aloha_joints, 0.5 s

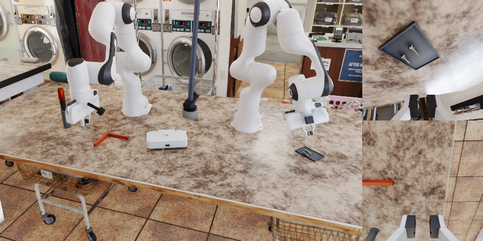R joints 1 12 3 124 -1 44 -84, 620 -321 201, 0 0 -100, 100 -2 0, 17. L joints 21 3 -75 158 136 12 9, 236 675 107, 37 35 -86, -32 92 23, 9. Camera 1658 477 808, -85 -28 -44, -31 95 0
[0.369, 0.061, -1.309, 2.749, 2.377, 0.204, 0.159, 0.12, 0.010, 0.209, 0.060, 2.161, -0.017, 0.773, -1.463, 0.21]

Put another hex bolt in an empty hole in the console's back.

[0.234, 0.262, -1.171, 2.809, 2.481, 0.493, 0.586, 0.12, 0.011, 0.209, 0.060, 2.161, -0.018, 0.773, -1.462, 0.21]
